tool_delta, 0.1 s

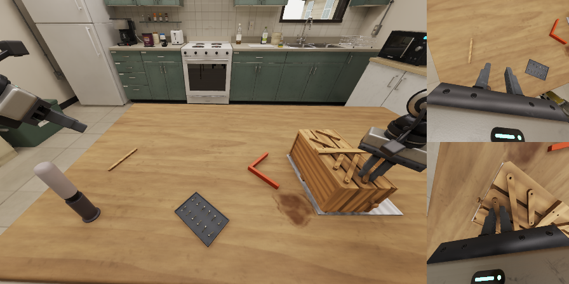R 421 330 273, 0 100 1, -70 -1 71, 10. L -327 195 310, 30 82 49, 85 0 -52, 32. Base. Camera 485, 0 62 78, 100 0 0

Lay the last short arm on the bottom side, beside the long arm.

R500500502501501499514 L500500500 B500500500
